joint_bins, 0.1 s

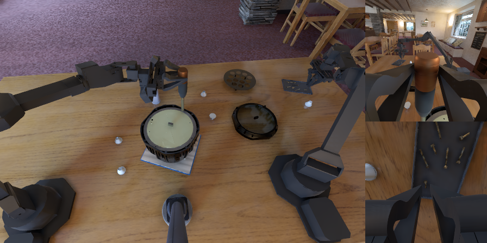R joints -32 45 55 1 81 64, 527 -759 45, 0 1 -100, 99 -11 0, 12. L joints 48 16 87 95 48 77, 325 -55 321, -11 -99 -8, -99 11 -1, 31. Head -6 54. Camera -88 -8 659, 58 -6 -81, -11 -99 0

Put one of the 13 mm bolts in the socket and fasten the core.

128 129 130 127 125 127 46 128 128 128 128 128 128 99 128 128
